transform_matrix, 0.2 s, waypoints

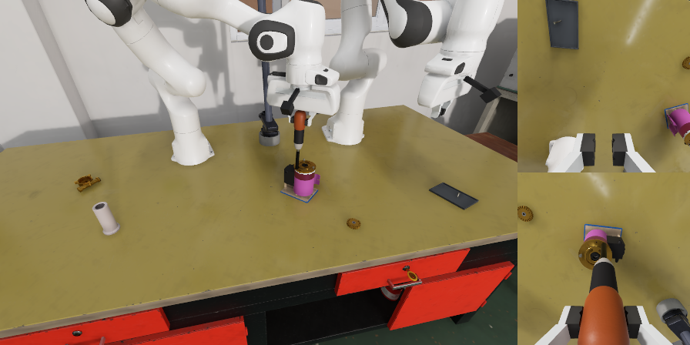R 414 4 276, -1 -1 -100, -65 -76 1, 34. L 496 373 292, 1 0 -100, 38 -92 0, 14. Camera 1067 -222 563, -82 12 -56, 18 98 -4
right matrix: 0.762 -0.647 -0.005 0.414 -0.647 -0.762 -0.008 0.004 0.001 0.010 -1.000 0.276; gripper: 0.034
left matrix: 0.924 0.383 0.006 0.496 0.383 -0.924 0.003 0.373 0.007 0.000 -1.000 0.292; gripper: 0.014

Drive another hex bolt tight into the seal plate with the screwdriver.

right matrix: 0.761 -0.648 -0.003 0.414 -0.648 -0.761 -0.001 0.004 -0.002 0.002 -1.000 0.270; gripper: 0.028
left matrix: 0.924 0.383 0.006 0.497 0.383 -0.924 0.003 0.373 0.007 0.000 -1.000 0.292
